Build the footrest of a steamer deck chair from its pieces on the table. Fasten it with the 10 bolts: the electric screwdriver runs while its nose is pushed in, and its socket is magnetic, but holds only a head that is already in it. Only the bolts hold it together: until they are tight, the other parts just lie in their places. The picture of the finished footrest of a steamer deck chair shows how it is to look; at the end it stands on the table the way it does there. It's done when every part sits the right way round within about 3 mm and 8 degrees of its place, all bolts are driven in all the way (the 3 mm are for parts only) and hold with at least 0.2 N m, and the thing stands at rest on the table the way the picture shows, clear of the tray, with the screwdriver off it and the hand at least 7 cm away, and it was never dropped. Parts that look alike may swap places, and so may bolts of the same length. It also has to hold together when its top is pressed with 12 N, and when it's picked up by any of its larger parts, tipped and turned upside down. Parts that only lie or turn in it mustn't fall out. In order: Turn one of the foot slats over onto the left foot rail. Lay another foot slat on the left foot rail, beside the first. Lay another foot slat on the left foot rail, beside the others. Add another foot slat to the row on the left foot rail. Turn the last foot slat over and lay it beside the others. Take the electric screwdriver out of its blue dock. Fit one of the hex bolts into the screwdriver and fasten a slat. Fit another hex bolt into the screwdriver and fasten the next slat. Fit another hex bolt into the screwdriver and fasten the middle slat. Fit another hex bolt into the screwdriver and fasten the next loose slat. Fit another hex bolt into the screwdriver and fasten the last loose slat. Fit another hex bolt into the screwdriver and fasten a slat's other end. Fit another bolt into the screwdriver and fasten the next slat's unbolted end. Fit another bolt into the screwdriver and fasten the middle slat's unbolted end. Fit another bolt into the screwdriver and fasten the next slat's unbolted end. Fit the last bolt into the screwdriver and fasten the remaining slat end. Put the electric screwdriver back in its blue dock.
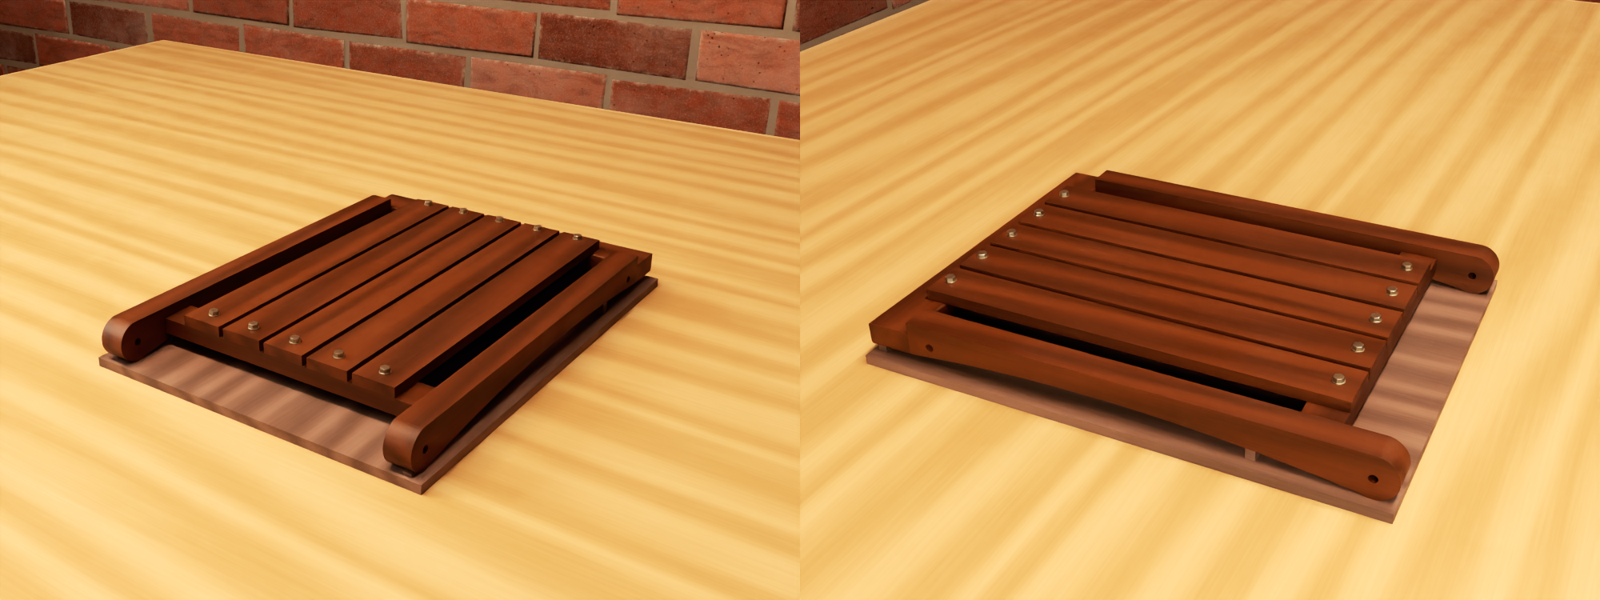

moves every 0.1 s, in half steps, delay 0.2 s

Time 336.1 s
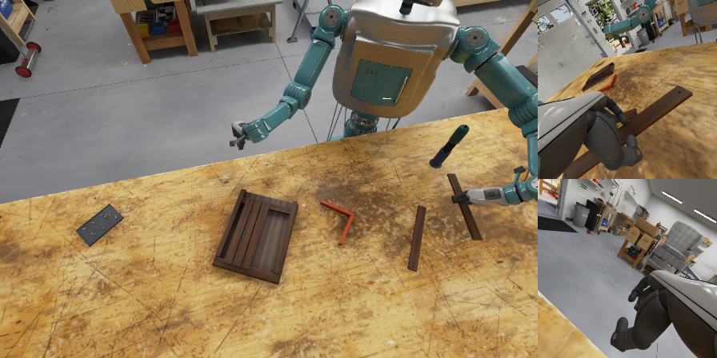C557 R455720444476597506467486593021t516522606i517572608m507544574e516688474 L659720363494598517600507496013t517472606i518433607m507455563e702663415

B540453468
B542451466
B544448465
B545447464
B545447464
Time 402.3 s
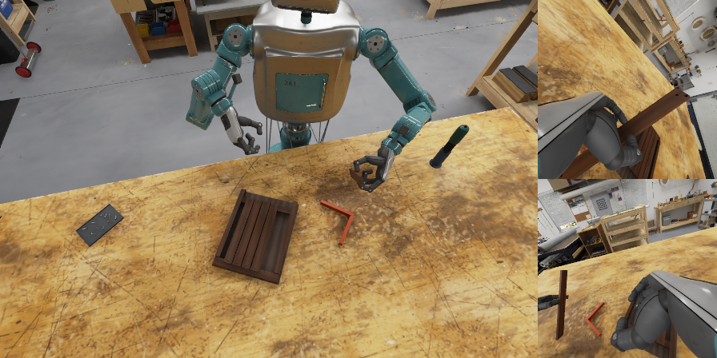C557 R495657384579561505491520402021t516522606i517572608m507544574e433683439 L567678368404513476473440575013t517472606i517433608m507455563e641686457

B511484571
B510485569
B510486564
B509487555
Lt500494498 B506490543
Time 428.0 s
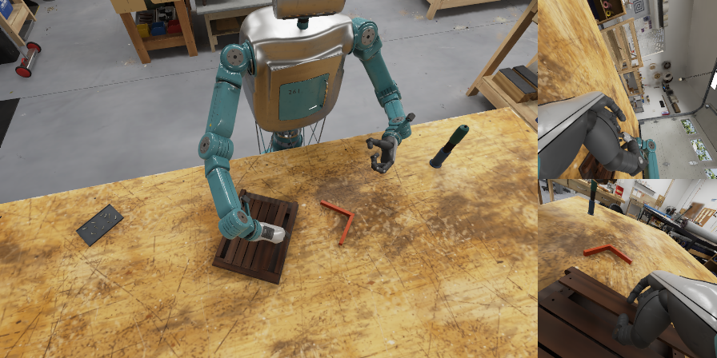C557 R500726340504596528596504473013t517528607i518566607m507545563e453676397 L576674385411465471486462591026t516481606i516425608m507456574e625702491

hold
R502500500500500502500
R502500500
hold
hold
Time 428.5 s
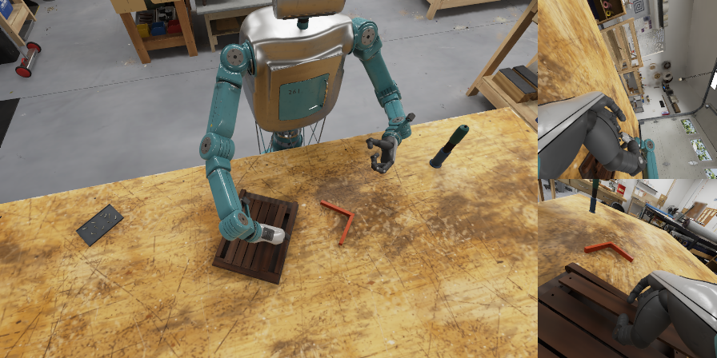C557 R500727340503596528596505473013t517528607i518566607m507545563e453676397 L576674385411465471486462591026t516481606i516425608m507456574e625702491

hold
hold
hold
hold
hold
hold
hold
hold
hold
hold
Rt500507497
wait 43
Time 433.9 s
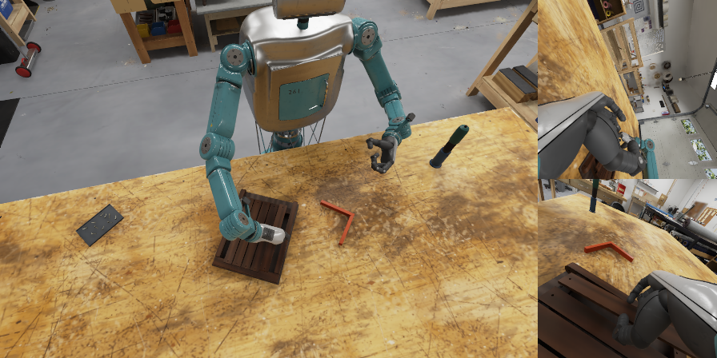C557 R500727340503596528596505473013t517528607i518566607m507545563e453676397 L576674385411465471486462591026t516481606i516425608m507456574e625702491

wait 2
R498502500507500497500
R496508497517500493500
R498510498522502491500
R500514500515500494500
R500518500
R500514500502500500500
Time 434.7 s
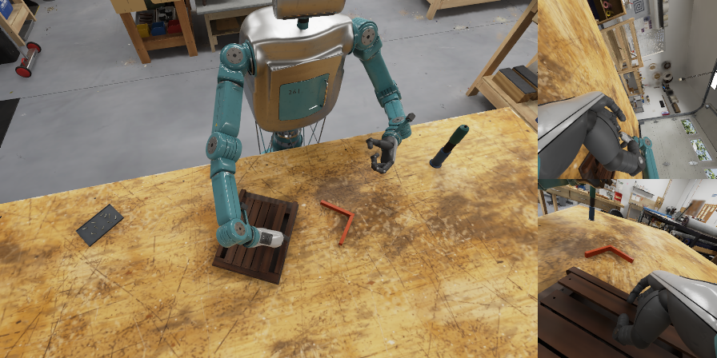C557 R499729340508591540596503473013t517528607i518566607m507545563e462670392 L576674385411465471486462591026t516481606i516425608m507456574e625702491

hold
hold
hold
hold
hold
hold
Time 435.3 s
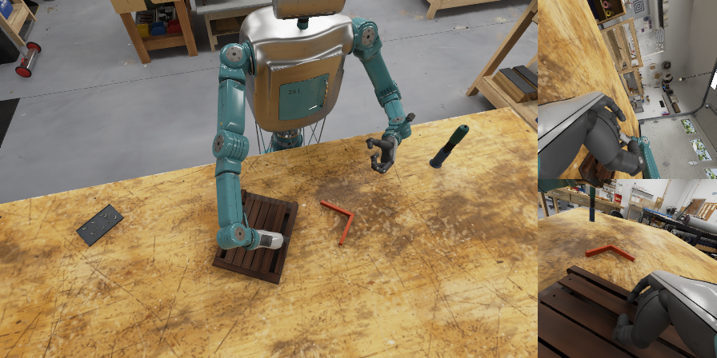C557 R499730340508591540596504473013t517528607i518566607m507545563e466667391 L576674385411465471486462591026t516481606i516425608m507456574e625702491

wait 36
R500502500e515486494
R502504500
R504504503t501507497
R500506502
hold
hold
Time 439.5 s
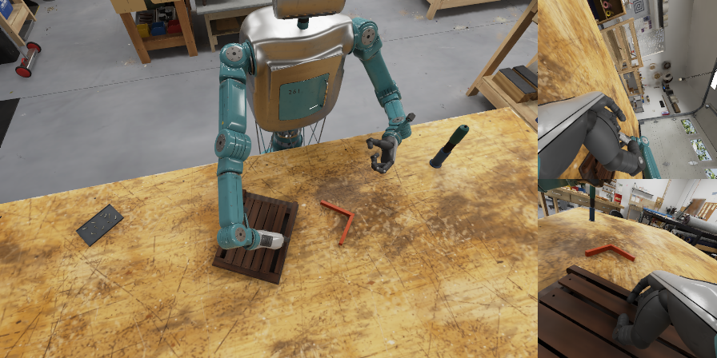C557 R500731340508591541596504473013t517528607i518566608m507545563e468666391 L576674385411465471486462591026t516481606i516425608m507456574e625702491

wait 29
Rt500506497
hold
hold
hold
hold
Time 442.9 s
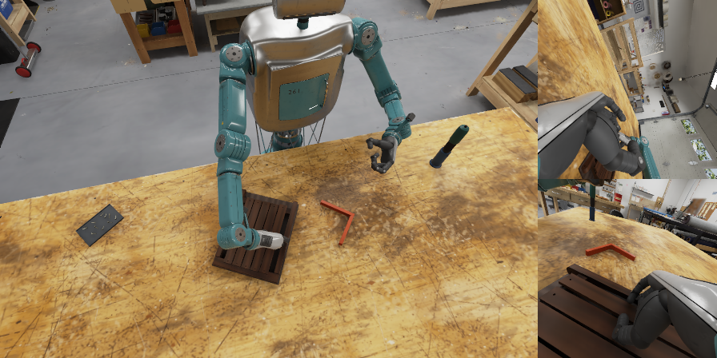C557 R500732340508591540596504473013t517528607i518566608m507545563e468666391 L576674385411465471486462591026t516481606i516425608m507456574e625702491

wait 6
R502500500
hold
hold
hold
Re509492497
hold
R502498500
hold
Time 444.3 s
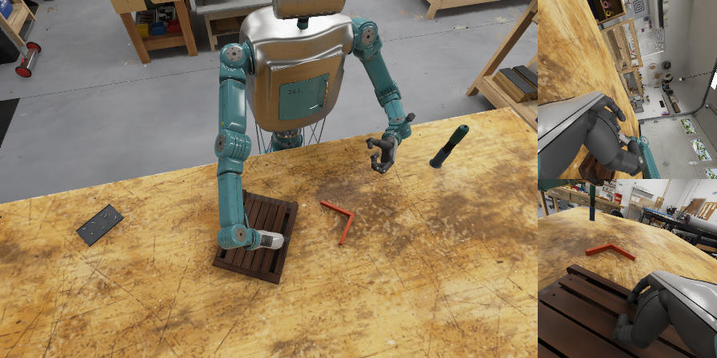C557 R500732340508591541596504473013t517528607i518566608m507545563e469665391 L576674385411465471486462591026t516481606i516425608m507456574e625702491

Re505494497
hold
hold
hold
hold
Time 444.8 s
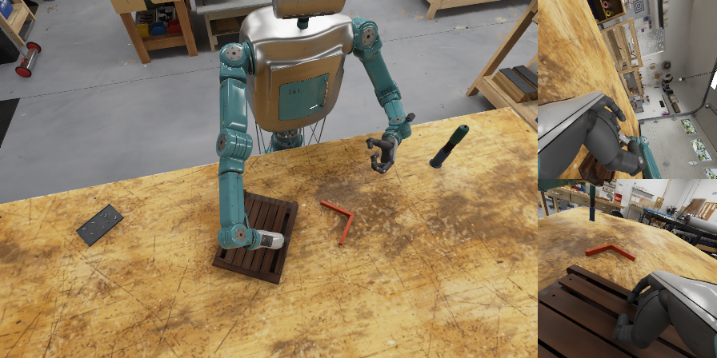C557 R500731340508591540596504473013t517528607i518566608m507545563e470664390 L576674385411465471486462591026t516481606i516425608m507456574e624702491

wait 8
Rt500506498
hold
hold
hold
hold
hold
hold
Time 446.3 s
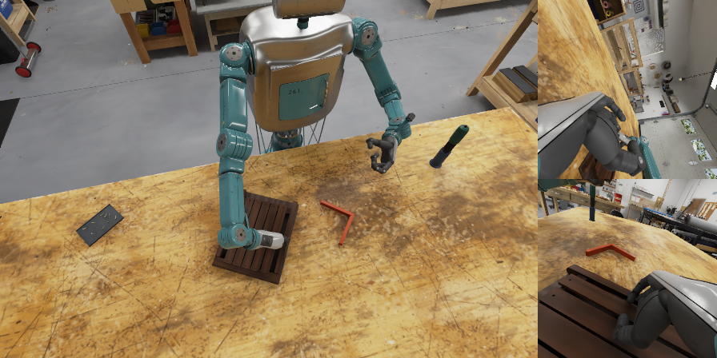C557 R500731340508591540596504473013t517528607i518566607m507545563e470664390 L576674385411465471486462591026t516481606i516425608m507456574e624702491

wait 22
R498500498
Re481520505
R498498500
R498500502e491510503
hold
R499500504e511488498
R500500502502500500500
